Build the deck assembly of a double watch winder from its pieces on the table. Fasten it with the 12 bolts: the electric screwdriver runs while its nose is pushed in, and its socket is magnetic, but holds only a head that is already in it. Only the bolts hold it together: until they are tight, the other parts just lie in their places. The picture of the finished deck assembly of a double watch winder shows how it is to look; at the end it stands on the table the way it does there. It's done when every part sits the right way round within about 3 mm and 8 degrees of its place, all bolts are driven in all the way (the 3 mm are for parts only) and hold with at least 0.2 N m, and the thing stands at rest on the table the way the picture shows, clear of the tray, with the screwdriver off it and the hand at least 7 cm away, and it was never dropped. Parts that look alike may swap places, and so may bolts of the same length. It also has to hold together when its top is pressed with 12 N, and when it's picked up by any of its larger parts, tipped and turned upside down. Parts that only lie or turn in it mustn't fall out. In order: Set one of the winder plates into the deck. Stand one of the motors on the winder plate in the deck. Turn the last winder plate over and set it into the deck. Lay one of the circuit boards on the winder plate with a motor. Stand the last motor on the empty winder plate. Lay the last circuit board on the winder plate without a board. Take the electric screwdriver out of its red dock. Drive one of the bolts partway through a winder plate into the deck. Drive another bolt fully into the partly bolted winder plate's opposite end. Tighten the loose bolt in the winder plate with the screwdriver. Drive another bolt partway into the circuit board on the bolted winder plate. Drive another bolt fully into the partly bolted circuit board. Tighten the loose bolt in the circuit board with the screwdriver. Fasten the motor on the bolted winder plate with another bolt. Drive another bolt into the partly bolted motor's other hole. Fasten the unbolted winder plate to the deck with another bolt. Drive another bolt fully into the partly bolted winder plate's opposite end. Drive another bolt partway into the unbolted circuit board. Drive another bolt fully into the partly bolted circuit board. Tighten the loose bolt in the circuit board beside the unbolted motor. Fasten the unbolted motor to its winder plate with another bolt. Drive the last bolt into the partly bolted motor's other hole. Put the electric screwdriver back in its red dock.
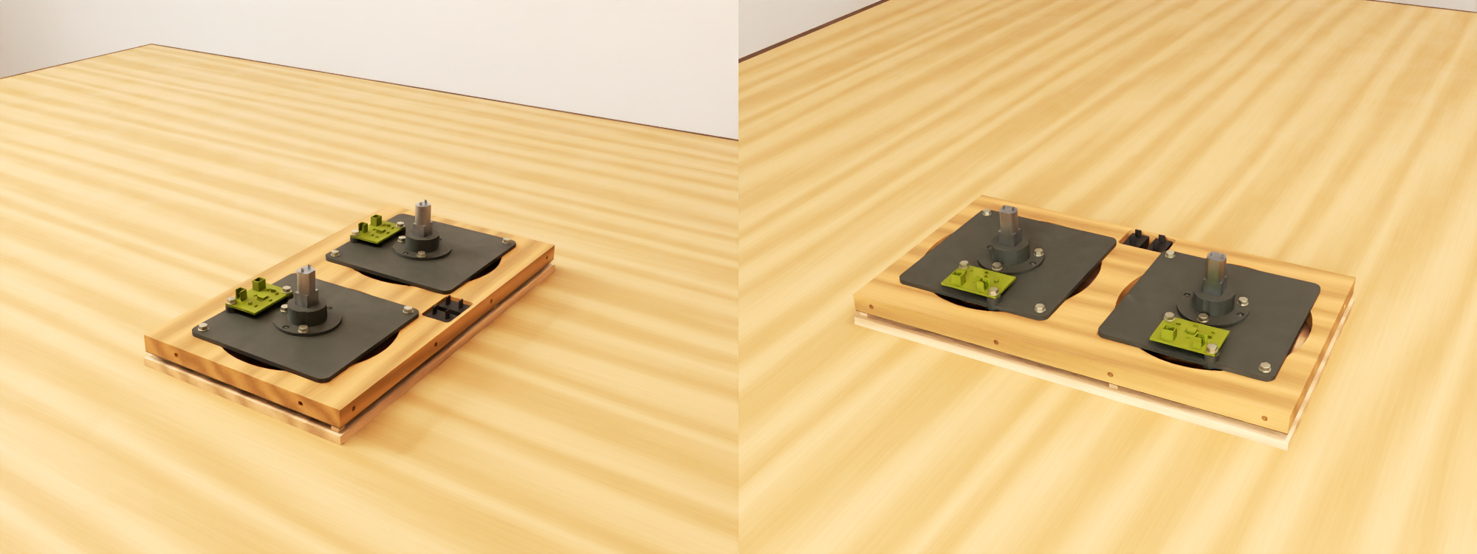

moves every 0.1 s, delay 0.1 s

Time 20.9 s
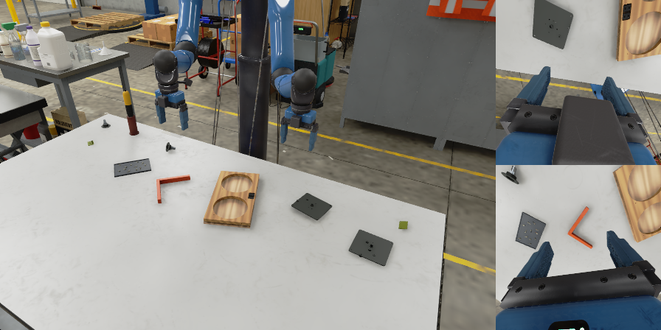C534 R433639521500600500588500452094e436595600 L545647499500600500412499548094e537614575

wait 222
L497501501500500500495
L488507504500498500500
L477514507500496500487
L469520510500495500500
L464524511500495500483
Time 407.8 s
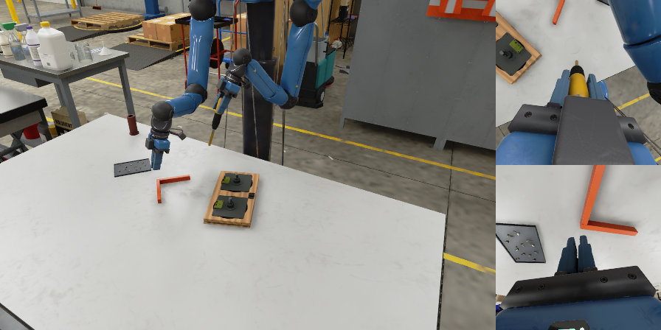C534 R411683514478596484559500420008e443640600 L470644563457588479453498588032e546647605

hold
hold
R500497500 L500496500
R500491500e500493500 L500490500e499493500
R500486500e500486500 L500485500e501486501
R500485500e500484500 L500484501e502485501
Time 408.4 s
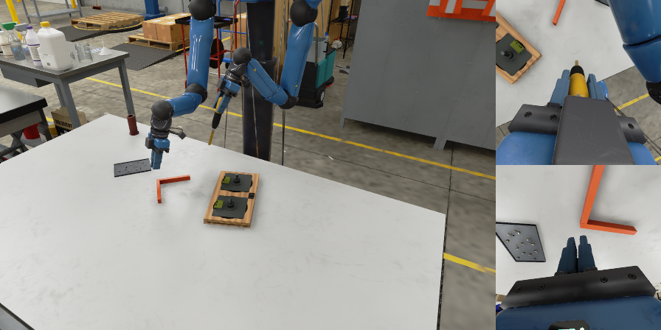C534 R411680514478596484560500420008e443636600 L470641562457587479453498588032e545643605

R501490501 L501490501
hold
hold
hold
hold
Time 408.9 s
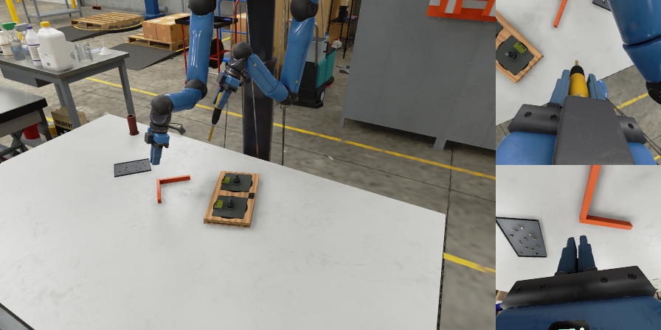C534 R411677514478596484560500420008e443634600 L470638563457588479453498588032e545642605

hold
hold
hold
hold
B499496495
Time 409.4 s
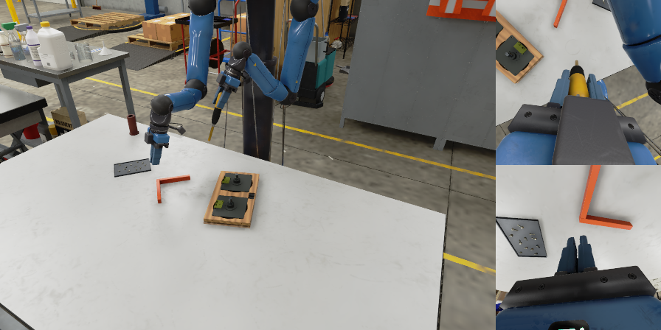C534 R411677514478596484560500420008e443634600 L470638562457588479453498588032e545641605

B497486483
L499499502499500500500 B495475470
L495499503 B493467462
B492466462
R497500502 B494473469
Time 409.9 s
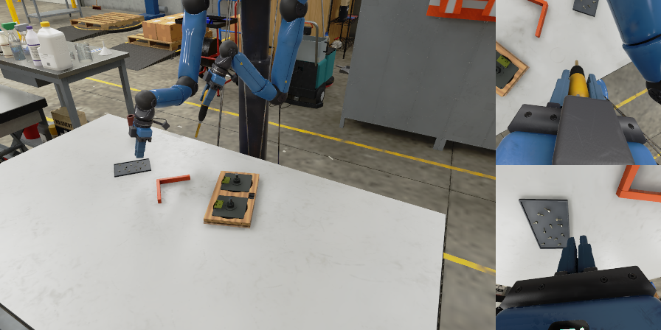C534 R389677529476596486551500414008e431634610 L452638572454587482461499592032e533642607

L503498500 B497486482
hold
hold
hold
hold
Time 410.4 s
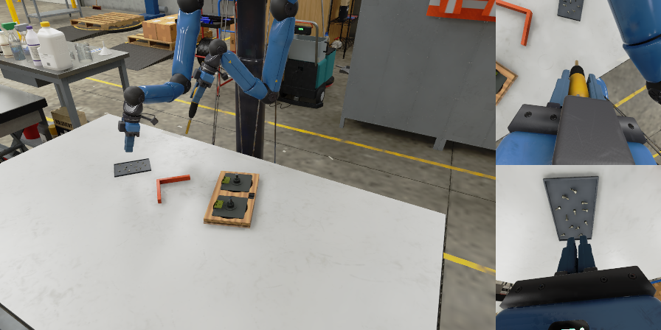C534 R380677537476596487548500412008e422634618 L445637576454587484465498594032e524642609

hold
hold
hold
hold
hold
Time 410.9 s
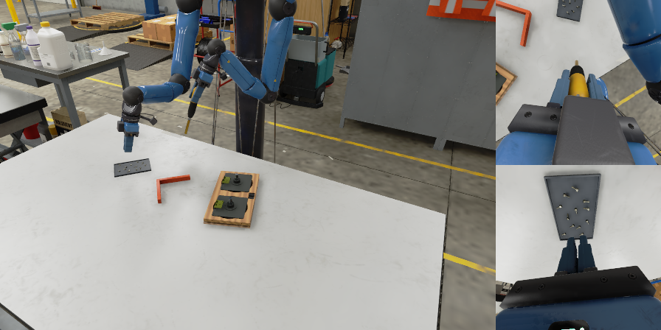C534 R378677537476596487548500412008e422634618 L443637577454587484466499594032e524642609

hold
hold
hold
hold
R501506500
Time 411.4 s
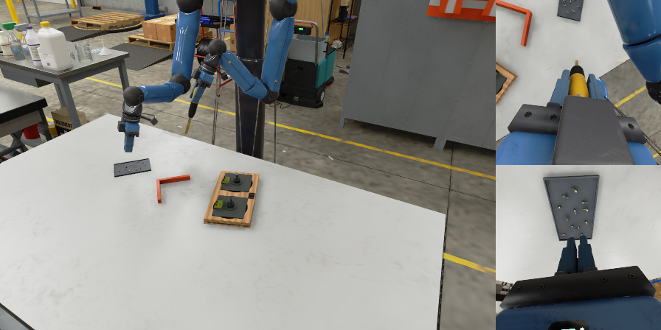C534 R378677537476596487548500412008e422634618 L443637577454587484466499594032e524642609

R501517501
R501526501
R500530501
R500527501
R500519501
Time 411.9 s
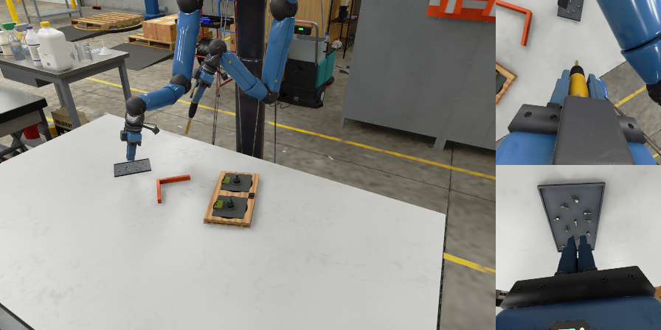C534 R379690538476596487548500412008e423635619 L443637577454587484466499594032e524642609

R500510500
hold
R500500500
hold
hold
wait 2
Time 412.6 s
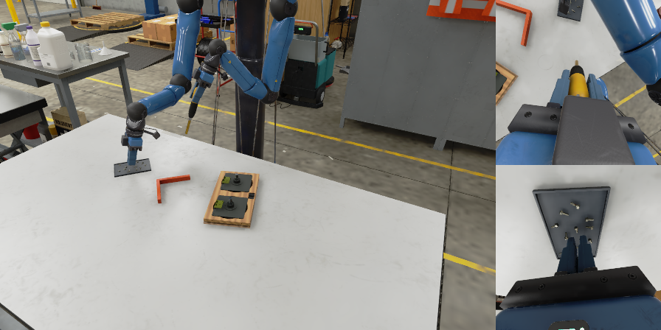C534 R378693538476596487548500412008e423635619 L443637577454587484466499594032e524642609

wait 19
R500502500
R500505499
R499507499
R499506499
R500505500
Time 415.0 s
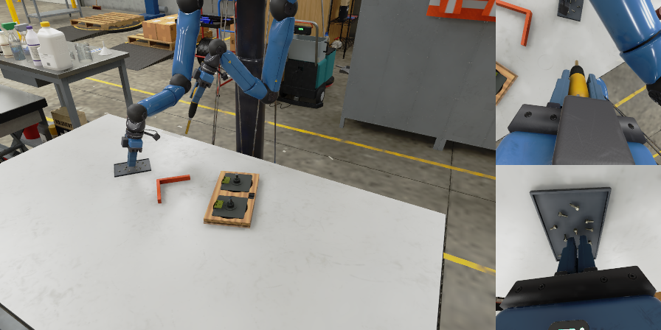C534 R378695537476596487548500412008e422635619 L443637577454587484466499594032e524642609

R500504500
R500504501
R500503501
R500503500
R500502500
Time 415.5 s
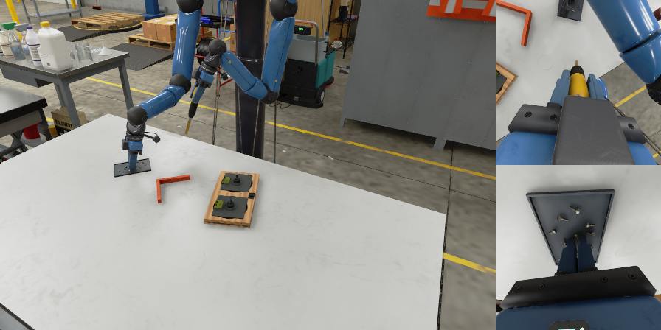C534 R378698537476596487548500412008e422635619 L443637577454587484466499594032e524642609

hold
hold
R500502500500500500492
hold
hold
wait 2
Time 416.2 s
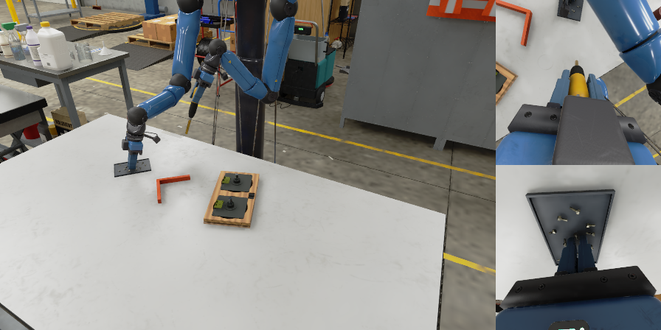C534 R378698537476596487548500412003e422635619 L443637577454587484466499594032e524642609

hold
hold
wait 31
R503497501500501499500 L500499493503495501500
R509488502500501498500 L501500479508485503500
R522485503500503495500 L503501466512477504500
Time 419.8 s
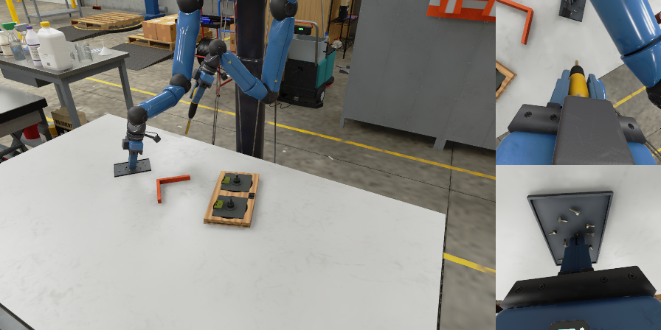C534 R379696537477596487547499412002e422635619 L443637575454587485460495591032e524641608

R539492506501506490500 L506503458515471505500
R548499508501508485500 L506503454517467507500
R550501507502510480500 L505504452518466507500
R543500503503512478500 L504504453518466507500
R533499499504512476500 L505503453517466507500
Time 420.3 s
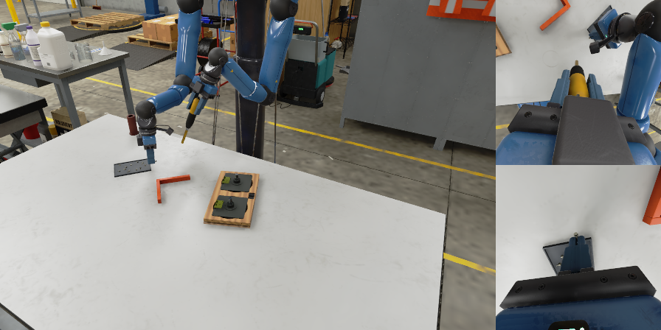C534 R402694541501600491532491406002e426637622 L446640550453587485419465548032e520640601

R525499496505512476500 L503505458515470507500
R521499496507512476500 L499510469511478505500
R518498496507511477500 L495513482506487503500
R516496496507511478500 L493512494502495502500
R513496496506509481500 L494510500500499501500
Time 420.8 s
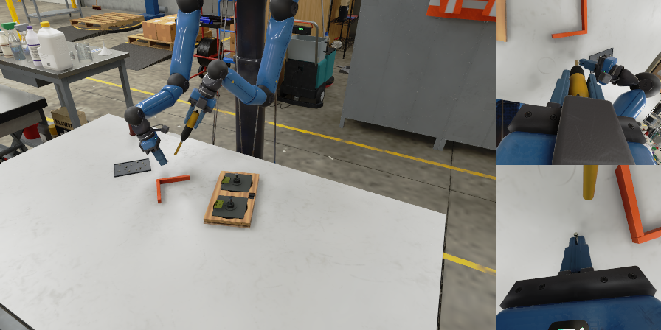C534 R414693539542591497507494400002e421633615 L445646533452586484413451502032e518638593

R509497497504506486500 L495508502
R505498498503503492500 L496506501
L497504500
L498503500
L499502501
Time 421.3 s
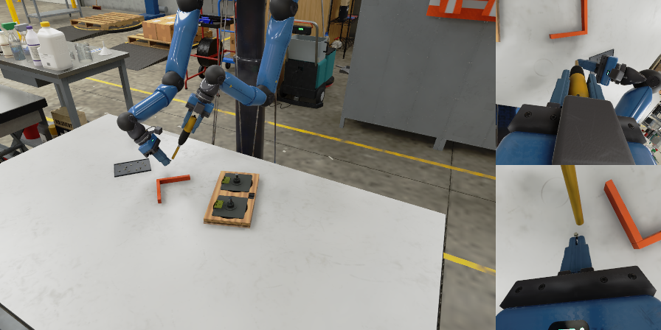C534 R418692537557582499498500400002e416629609 L443650533452586484413451502032e518639594

L499502501
L499501501
L499501501
hold
hold
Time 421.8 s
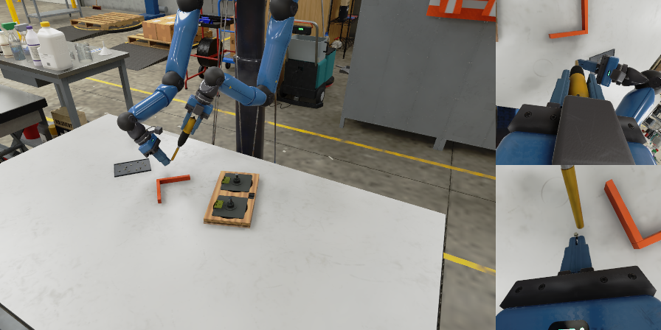C534 R418692537557582499498500400002e417629610 L442651533452586484413451502032e519639595

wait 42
L499500503
L496501507
L496502507
L497502504
R500499501 L498502501
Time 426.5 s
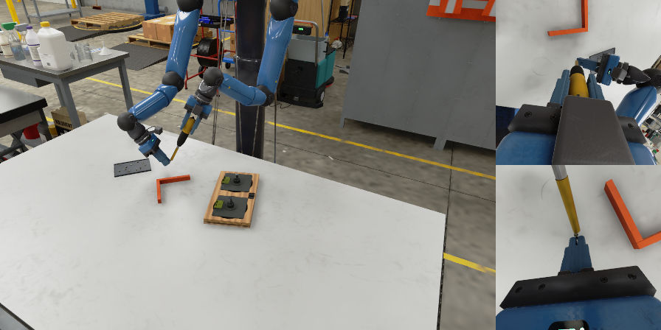C534 R418692537557582499498500400002e417629610 L441652535452586484413451502032e519639596

L499501500
L499500501
R501499500 L499499502
L500500503
L501501501501500501500
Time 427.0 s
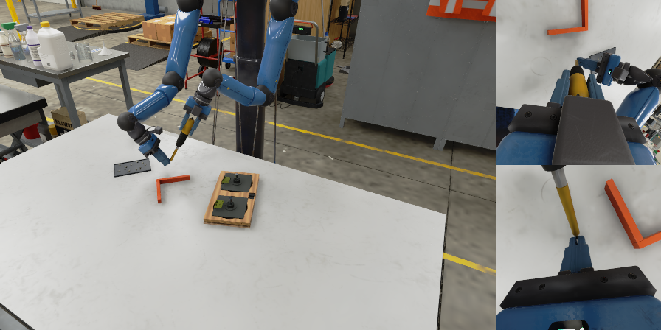C534 R418692537557582499498500400002e417629610 L440653535452586483413451502032e519639596

L502501499
L501500498
L499500498
L497499499
L497499501
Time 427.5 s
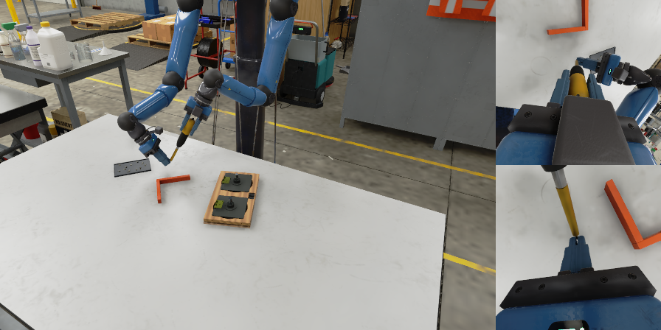C534 R418692537557582499498500400002e417629610 L440653535451586485413451501032e518639595

L498500503
L500500503
L501501502
R501499500497504499500
R501499500494511500500 L500501500
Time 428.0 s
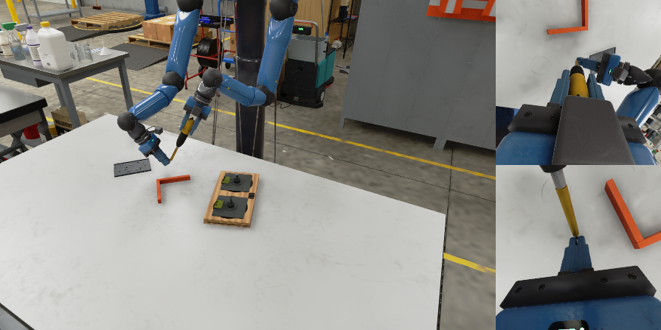C534 R418692537557582498498500400002e417630611 L440653535451586484413451501032e519639596

R500498500492515500500 L499500500
R501498501492515500500
R501499501491514499500
R501499500491515499500 L499500501
R501499500492515500500
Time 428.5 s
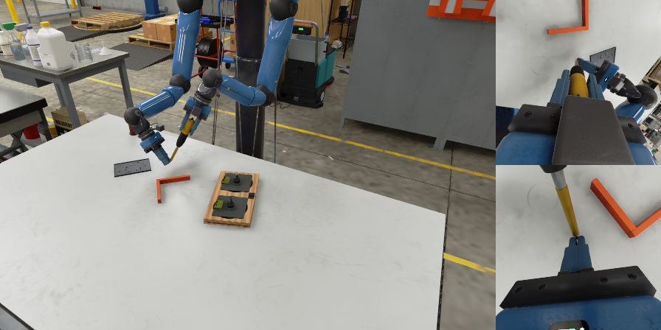C534 R418692538553580474474486404002e422637624 L440653535452586484413451501032e519639596

R501498501492515500500
R501498501491515500500
R500500500491515500500
R500500500492514500500
R500500500492514501500
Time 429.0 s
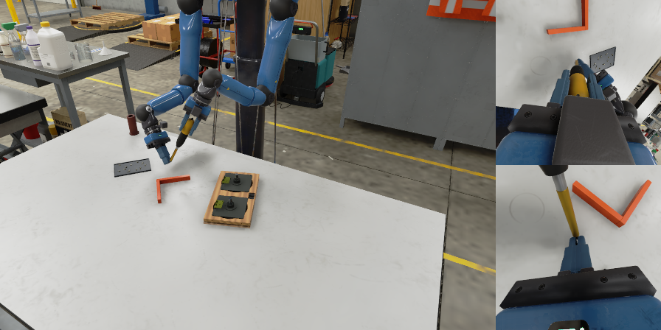C534 R418692538542574448448472419002e429641640 L440653535452586484413451502032e519639596

R501500500491515501500
R501500501491515500500
R501499501492515500500
R501500501492515500500
R501500500493511500500
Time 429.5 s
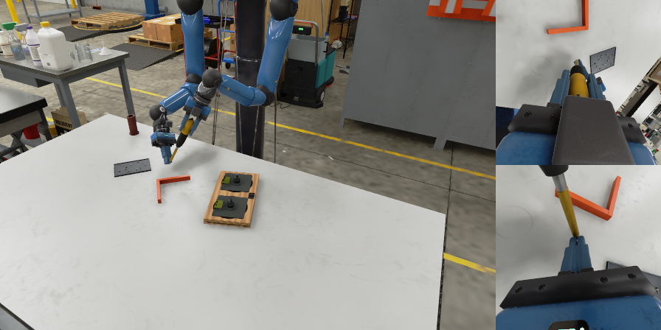C534 R418692538523565427429461442001e436643653 L440654535452586484413451501032e518639596

hold
hold
hold
hold
hold
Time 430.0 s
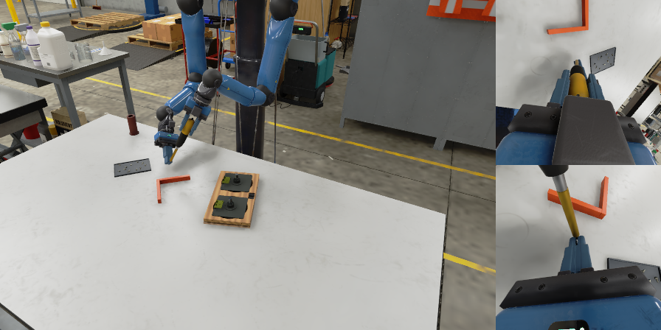C534 R418692538516560422423457452002e438642657 L440654535452586484413451501032e519639596

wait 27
R500500501500500500515
R500500501500500500507
hold
hold
hold
hold
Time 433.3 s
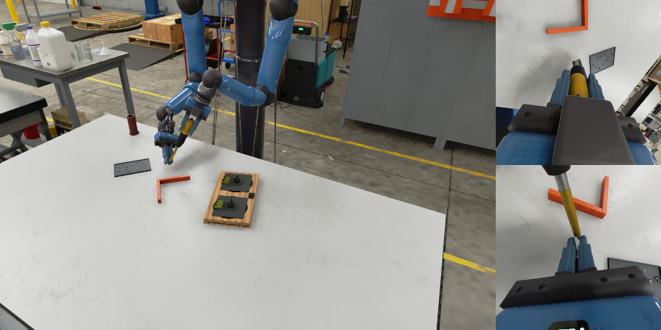C534 R418693538516560422423457452008e438642657 L440654535451586484413451501032e519639596

R500500500
R499501500
R498502500
R497504500
R497505500
R497504500
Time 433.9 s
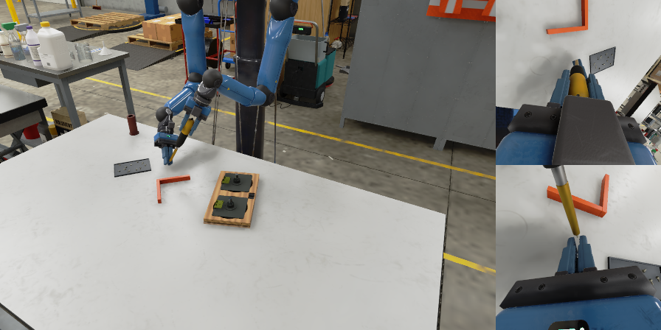C534 R417694538516560422423457452008e438642656 L440654535451586484413451501032e519639596

R498503501
R499502501
hold
hold
hold
hold
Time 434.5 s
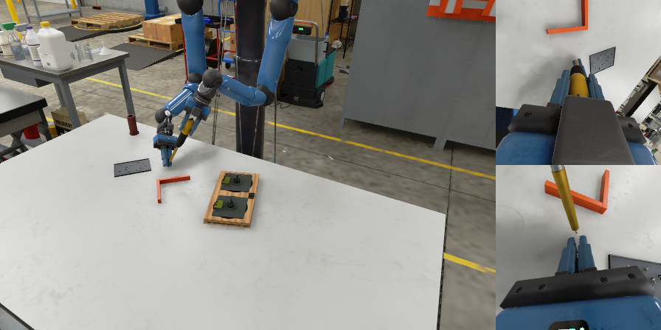C534 R416695538516560422423457452008e437643656 L440654535451586484413451501032e519639596

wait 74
R499496505 L504494500
R496490512 L511486499500500499500
R498482512 L519484490500499497500
R503475504501500499500 L527489477500498495500
R513478491502499498500 L533494468500497492500
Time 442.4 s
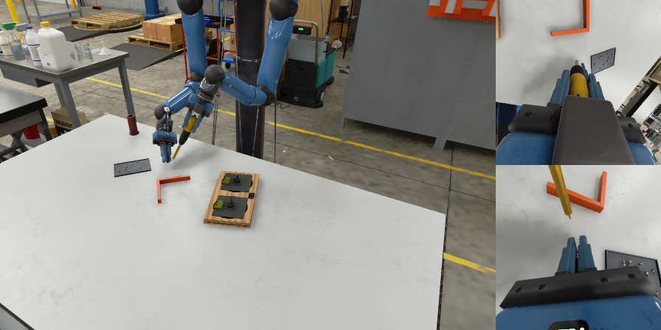C534 R415691542516560422423457452008e439642659 L444649533453587484412453501032e518639594

R526489478503498496500 L536497463501496491500
R535497471503498495500 L536498463501496491500
R538500471504498495500 L536497465500497491500
R538500472504498494500 L536495466500497491500
R537499472504498494500 L536495466500496491500
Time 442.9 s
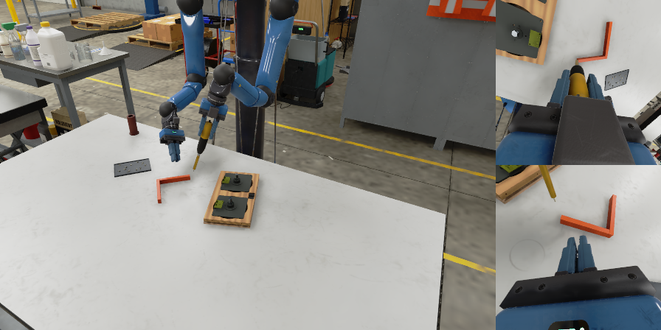C534 R430685531522563426422466447008e436643652 L464648514469594483405468495031e517635583

R536499471504497495500 L536496466500496491500
R537500471504497495500 L536496467500497491500
R537500471504498494500 L536496467500497492500
R537500471504498494500 L536496467500496492500
R537499472504497494500 L533496469500497492500
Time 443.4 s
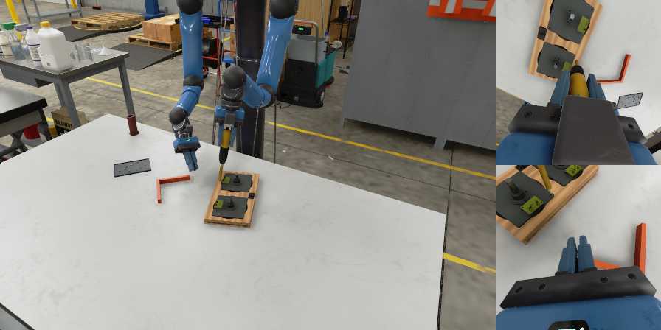C534 R451686514532566432421478442008e435641634 L484646496486597482402484489031e518629570

R538499471504497495500 L528496472501498492500
R537499470504498495500 L522496478501498494500
R536498470504498494500 L516497485500498496500
R535498472504498494500 L510498491500499497500
R534498473503498495500 L506498494500499498500
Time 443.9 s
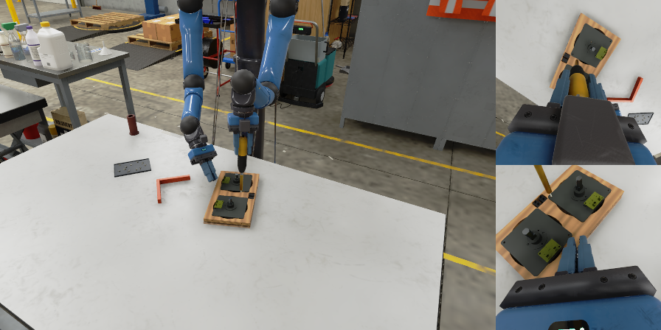C534 R471686497542567439423492437008e440633612 L498645482500599484401497484031e520623560

R529500479503498496500 L504499496
R519502487 L503501497500500499500
R509503493501499499500 L501503499
R502501498 L500502500
L500502501
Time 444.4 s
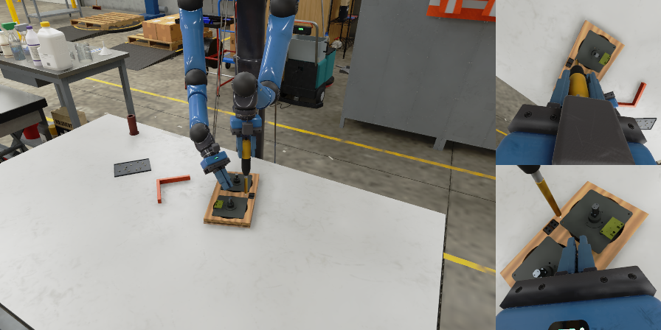C534 R485687487548567444424500435008e445622595 L500647479502599484401500484031e520622559

L500501501
hold
hold
hold
hold
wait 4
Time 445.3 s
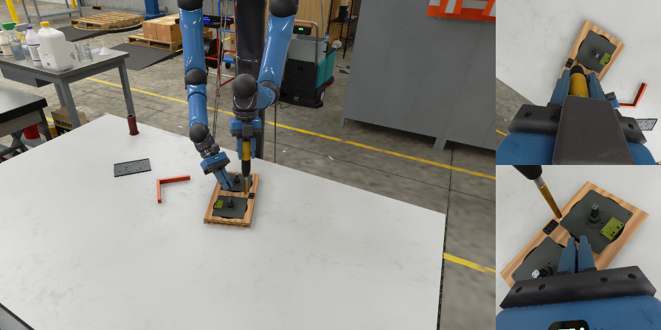C534 R485687487548567444424500435008e445622596 L500647479502599484401500484031e520622559

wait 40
L500501501
L501503501
L501503501
L501502500
L500501500
L499501501
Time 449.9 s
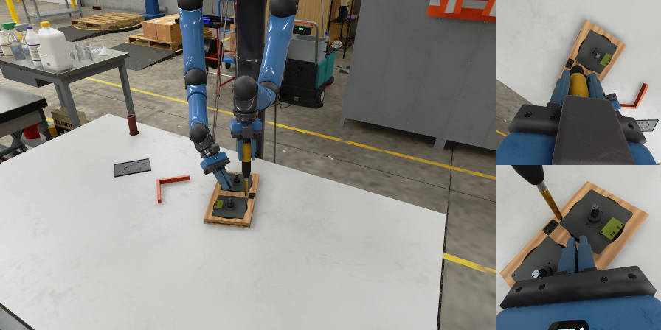C534 R485687487548567444424500435008e445622596 L501649479502599484401499484031e520623559

hold
L500500501
L501500500
L501501500
hold
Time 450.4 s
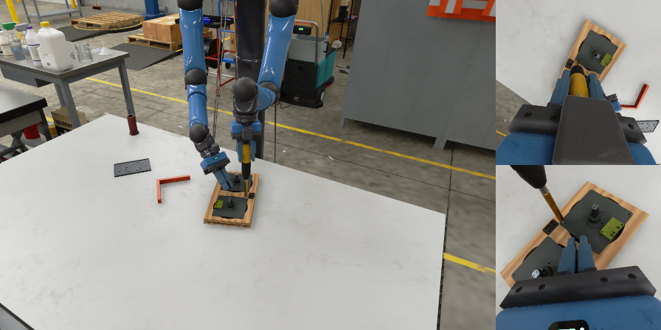C534 R485687487548567444424500435008e445622596 L501650479502599484401500484031e520623560

L500500501
hold
hold
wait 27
L499500501
L498499501
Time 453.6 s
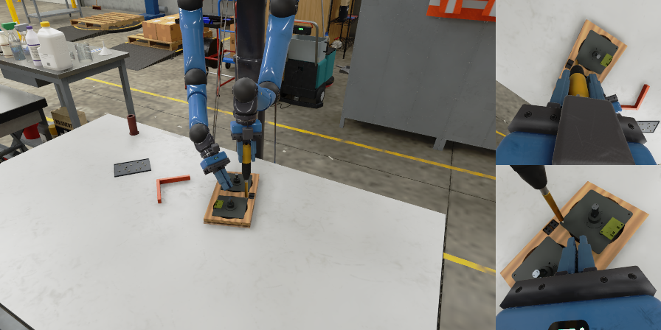C534 R485686487548567444424500435008e445622596 L501650479502599484401500484031e520623560

hold
hold
hold
hold
L501499500
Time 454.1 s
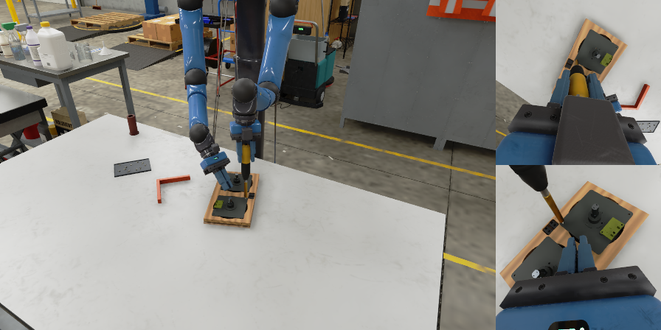C534 R485687487548567444424500435008e445622596 L500651479502599484401500484031e520623560

hold
L501499500
hold
hold
hold
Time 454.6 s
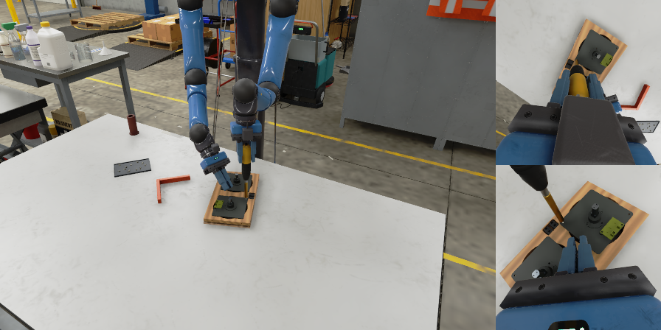C534 R485687487548567444424500435008e445622596 L501651479502599484401499484031e520623560

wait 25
L499499501
hold
L500500501
L500501501
L500501501
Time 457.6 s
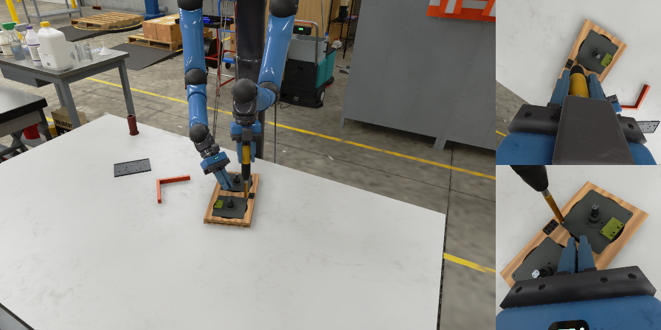C534 R485687487548567444424500435008e445622596 L500651479502599484401500484031e520623560

hold
hold
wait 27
L500500500
L500501500
hold
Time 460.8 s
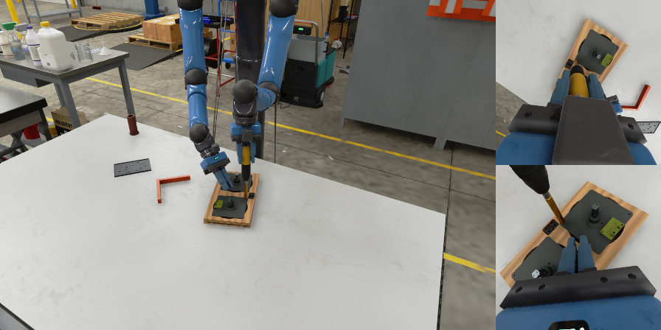C534 R485686487548567444424500435008e445622596 L500652479502599484401500484031e520623560

hold
hold
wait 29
R500502500 L500501500
R500508499 L500502500
R500512499 L500503501
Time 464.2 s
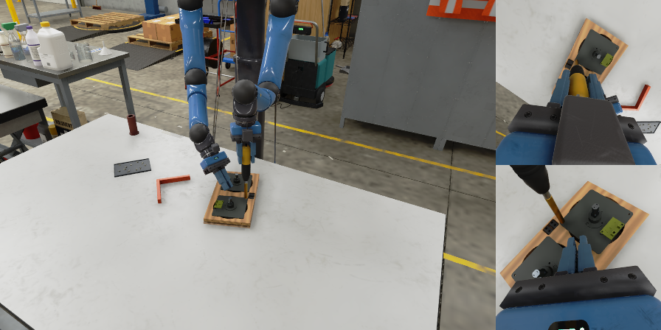C534 R485687487548567444424500435008e445621594 L500652479502599484401500484031e520623560

R501510500 L500504501
R501507500 L500504500
R501505499 L500504500
R501505499
hold
